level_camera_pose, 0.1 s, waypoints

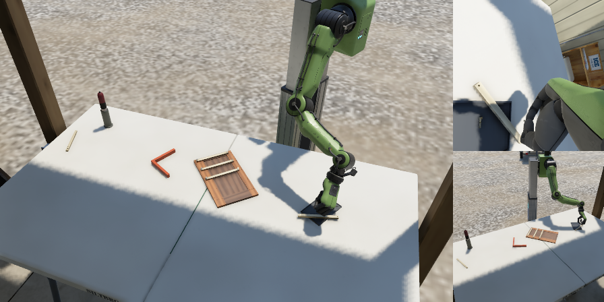R 339 1133 979, -49 85 18, -4 19 -98, 0, tips 18 39 106, 19 52 108, 7 43 69, -10 41 61. Base. Camera 1197, -1 65 76, 100 1 0
R585783495451585518496519402000t500500500i500500500m500500500r500500500 B500500500

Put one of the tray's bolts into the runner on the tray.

R584783495451585519495519402000t500501499i500498498r500499501 B503500474
